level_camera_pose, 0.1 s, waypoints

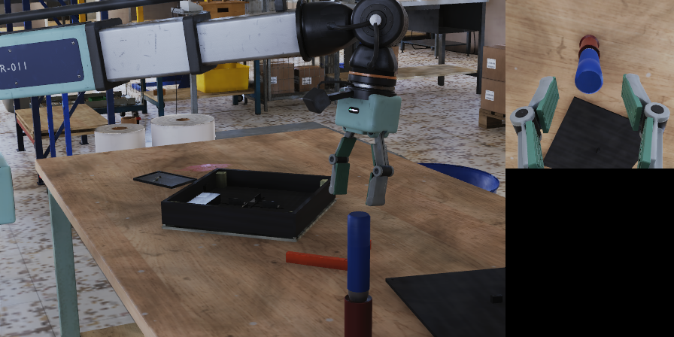R 133 315 1099, -14 99 -10, -61 -1 80, 60. Base. Camera 583, -1 25 97, 100 2 0
R533579525486599490439499580060 B500500500

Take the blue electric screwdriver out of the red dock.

R533589525
